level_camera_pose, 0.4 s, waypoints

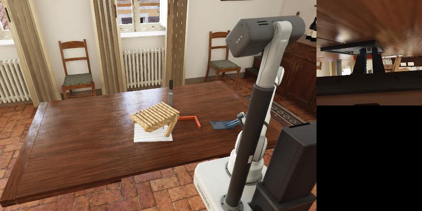R 490 856 1189, -81 57 12, -15 0 -99, 10. Base. Camera 874, 0 50 86, 100 0 0
R623714547419557512485500401010 B500500500

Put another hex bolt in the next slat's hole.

R623714547419557512485500401000 B500500499
